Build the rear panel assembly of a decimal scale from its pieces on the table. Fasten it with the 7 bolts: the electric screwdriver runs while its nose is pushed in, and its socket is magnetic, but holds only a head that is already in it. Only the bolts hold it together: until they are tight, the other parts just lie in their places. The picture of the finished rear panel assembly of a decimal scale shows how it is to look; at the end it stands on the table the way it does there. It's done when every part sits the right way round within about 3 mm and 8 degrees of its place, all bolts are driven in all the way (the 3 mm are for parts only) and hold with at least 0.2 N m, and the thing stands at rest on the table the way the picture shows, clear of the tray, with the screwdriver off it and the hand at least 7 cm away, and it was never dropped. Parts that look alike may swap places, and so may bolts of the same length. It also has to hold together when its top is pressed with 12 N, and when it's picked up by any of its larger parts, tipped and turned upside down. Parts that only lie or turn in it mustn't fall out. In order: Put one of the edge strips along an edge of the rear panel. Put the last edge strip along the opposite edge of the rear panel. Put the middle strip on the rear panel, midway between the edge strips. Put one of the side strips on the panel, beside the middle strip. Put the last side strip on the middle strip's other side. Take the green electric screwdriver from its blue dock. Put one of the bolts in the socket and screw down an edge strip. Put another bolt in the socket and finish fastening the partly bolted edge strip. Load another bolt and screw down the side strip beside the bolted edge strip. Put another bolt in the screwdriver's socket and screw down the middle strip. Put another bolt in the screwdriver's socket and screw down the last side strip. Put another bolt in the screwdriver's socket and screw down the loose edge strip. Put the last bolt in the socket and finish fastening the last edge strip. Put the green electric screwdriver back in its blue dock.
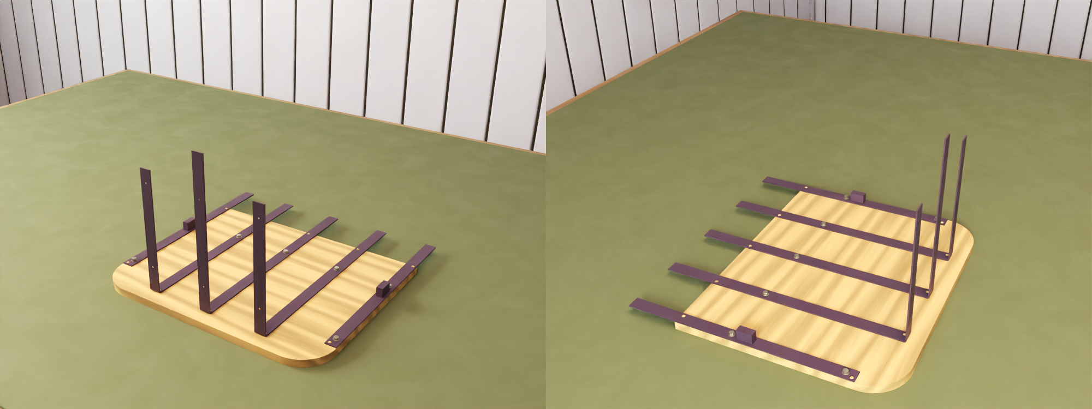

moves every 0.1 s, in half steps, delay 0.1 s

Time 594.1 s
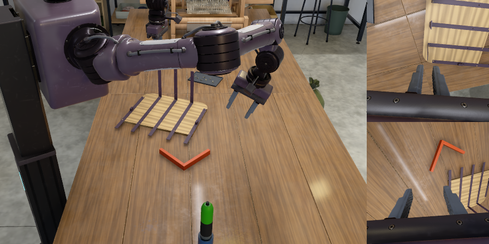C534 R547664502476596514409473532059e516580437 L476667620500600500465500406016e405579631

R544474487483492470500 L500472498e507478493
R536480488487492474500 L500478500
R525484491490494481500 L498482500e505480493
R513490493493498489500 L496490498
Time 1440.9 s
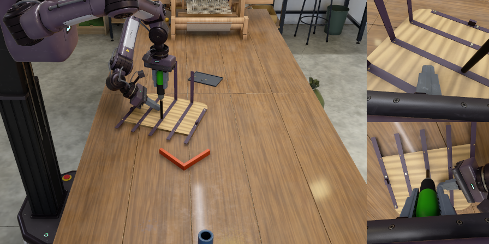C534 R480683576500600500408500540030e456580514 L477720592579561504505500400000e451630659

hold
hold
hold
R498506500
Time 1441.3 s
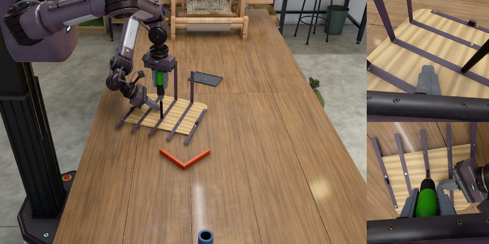C534 R480684576500600500408501540030e456580514 L477720592579561504505500400000e451630659

hold
hold
hold
R498506498
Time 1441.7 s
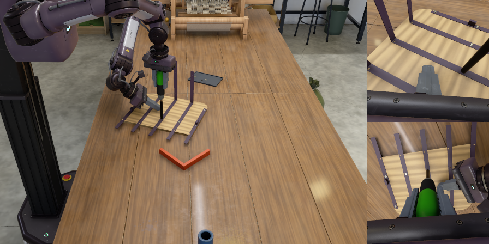C534 R480684576500600500408500540030e456580515 L477720592579561504505500400000e451630659

hold
hold
hold
hold
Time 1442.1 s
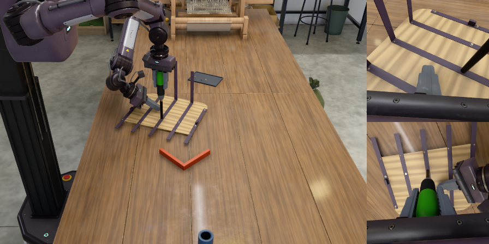C534 R480684576500600500408500540030e456580514 L477720592579561504505500400000e451630659

hold
R496506500
hold
hold
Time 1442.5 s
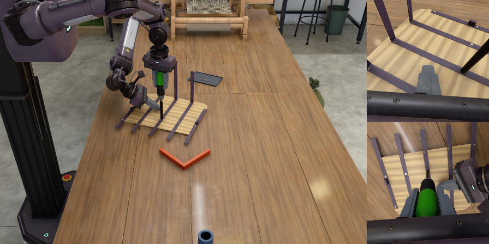C534 R480684576500600500408501540030e456580514 L477720592579561504505500400000e451630659

R498506498
hold
hold
hold
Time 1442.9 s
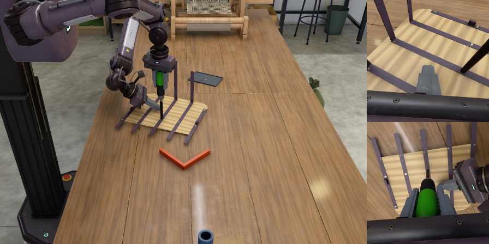C534 R480684576500600500408500540030e456580514 L477720592579561504505500400000e451630659

hold
hold
hold
hold
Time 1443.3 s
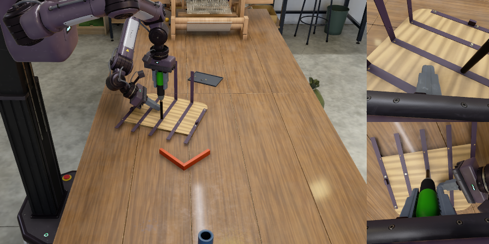C534 R480684576500600500408500540030e456580514 L477720592579561504505500400000e451630659

hold
hold
hold
hold
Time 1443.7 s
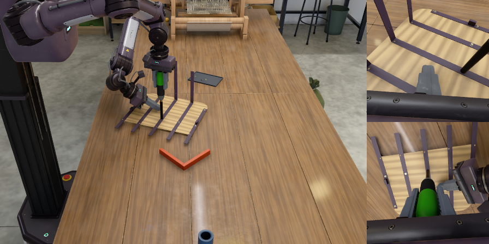C534 R480684576500600500408500539030e456580514 L477720592579561504505500400000e451630659

hold
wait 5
R496498500
R496488498
R496474498
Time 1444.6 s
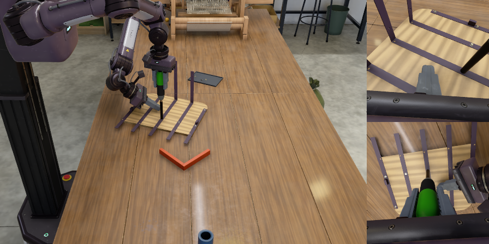C534 R480684576501600500408500540030e456580514 L477720592579561504505500400000e451630659

R498458500
R498450500
R498450500
R500454500
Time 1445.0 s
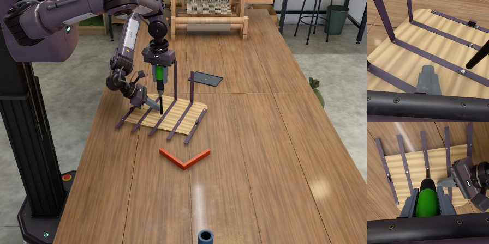C534 R480675575500600500408500540030e454575512 L477720592579561504505500400000e451630659

R498462500e492478501
R498476500
hold
R498496500
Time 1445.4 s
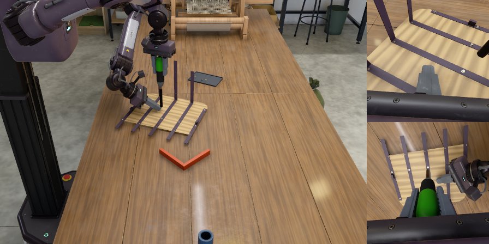C534 R480669576500600500408500540030e453572512 L477720592579561504505500400000e451630659

hold
hold
hold
hold
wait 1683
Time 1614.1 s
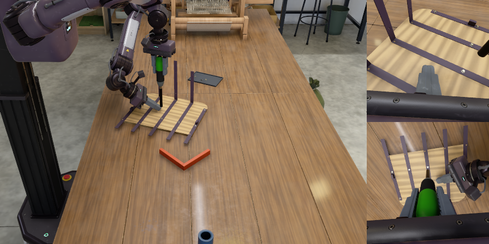C534 R480669576500600500408500540030e453572512 L477720592579561504505500400000e451630659

hold
hold
hold
hold
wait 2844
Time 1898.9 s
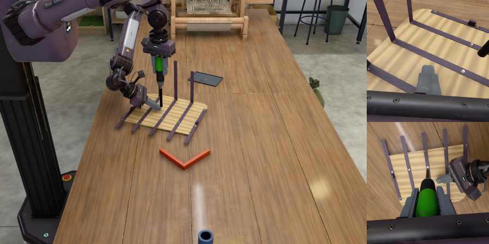C534 R480669576500600500408500540030e453572512 L477720592579561504505500400000e451630659

hold
hold
hold
hold
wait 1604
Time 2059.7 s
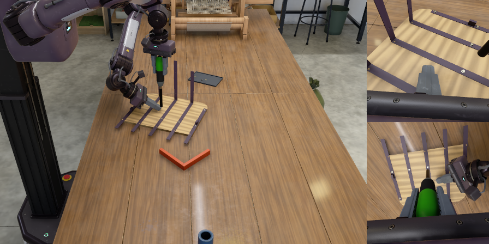C534 R480669576500600500408500540030e453572512 L477720592579561504505500400000e451630659

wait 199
R498496498 L498500500
R508488483500504496500 L498490500
R519476462503510494500 L498476500
R527464443503516490500 L498462500
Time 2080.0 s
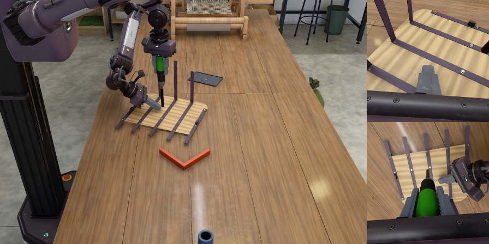C534 R482666572502600501410502543030e452571508 L477718593579561504505500400000e451629660

R532454429504520486500 L496454498
R537450420506522485500e466480432 L496446500
R540448416506522485500 L498442500
R540446414504524484500 L498438500
